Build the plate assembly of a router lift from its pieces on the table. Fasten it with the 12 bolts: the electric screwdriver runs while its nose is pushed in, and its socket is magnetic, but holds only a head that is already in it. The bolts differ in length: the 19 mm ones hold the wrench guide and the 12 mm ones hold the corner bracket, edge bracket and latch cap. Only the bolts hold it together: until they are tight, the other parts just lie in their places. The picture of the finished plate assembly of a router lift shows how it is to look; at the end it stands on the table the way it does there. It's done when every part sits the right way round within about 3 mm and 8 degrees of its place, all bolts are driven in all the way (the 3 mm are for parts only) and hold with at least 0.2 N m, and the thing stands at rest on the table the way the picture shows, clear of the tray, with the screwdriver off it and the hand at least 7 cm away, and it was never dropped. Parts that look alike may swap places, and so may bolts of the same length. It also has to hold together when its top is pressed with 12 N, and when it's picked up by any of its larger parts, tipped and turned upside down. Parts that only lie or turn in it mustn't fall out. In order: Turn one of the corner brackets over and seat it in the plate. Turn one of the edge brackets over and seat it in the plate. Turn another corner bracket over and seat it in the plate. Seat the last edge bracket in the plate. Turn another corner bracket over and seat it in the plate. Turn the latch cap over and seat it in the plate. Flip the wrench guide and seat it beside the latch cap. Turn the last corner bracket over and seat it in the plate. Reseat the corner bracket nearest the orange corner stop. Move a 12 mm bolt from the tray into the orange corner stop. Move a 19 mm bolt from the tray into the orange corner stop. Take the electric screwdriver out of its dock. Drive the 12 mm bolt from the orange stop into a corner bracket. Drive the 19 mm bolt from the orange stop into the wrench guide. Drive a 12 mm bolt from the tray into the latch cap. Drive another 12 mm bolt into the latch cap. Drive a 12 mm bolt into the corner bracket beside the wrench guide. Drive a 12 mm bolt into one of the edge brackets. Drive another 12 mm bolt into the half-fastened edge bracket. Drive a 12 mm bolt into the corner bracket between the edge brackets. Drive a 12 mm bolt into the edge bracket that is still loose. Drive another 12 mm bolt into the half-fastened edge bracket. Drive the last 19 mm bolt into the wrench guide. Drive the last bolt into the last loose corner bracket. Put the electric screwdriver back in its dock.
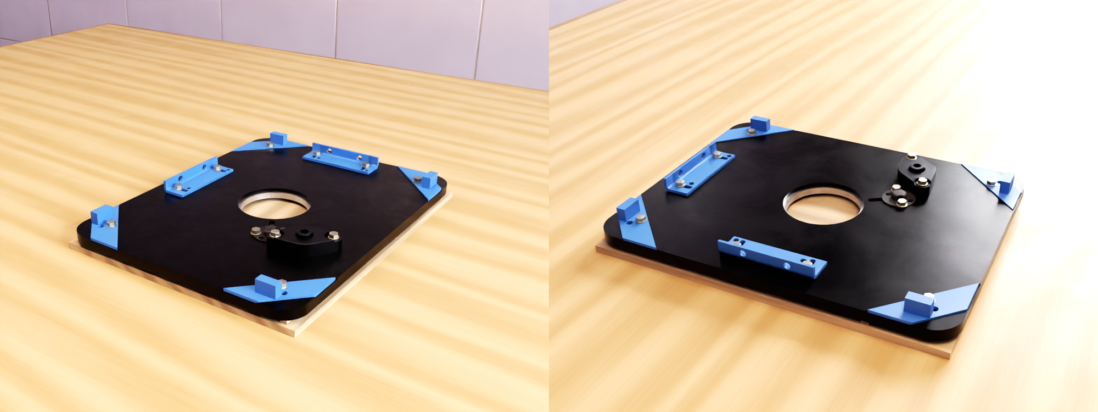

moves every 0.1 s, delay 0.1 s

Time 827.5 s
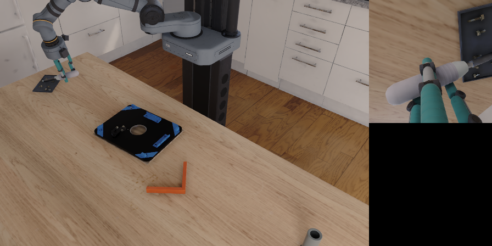C540 R358714594507598520410515460044e401608588

hold
hold
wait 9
R500498502500499500500
R500497505500497500500
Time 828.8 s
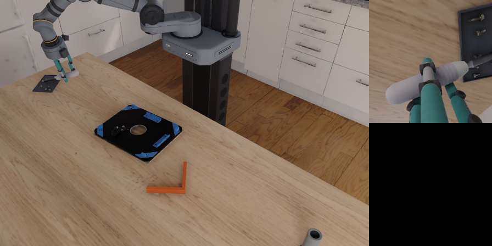C540 R358714594507598520410515460044e401608588

R498496506500496500500
R497497504
R496499501
R496500500
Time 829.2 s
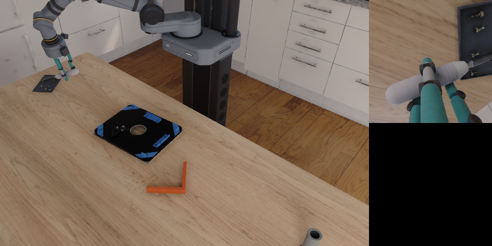C540 R357713596507598520411515456044e401608589

R497500500
R499501501
R499501500
R499502500
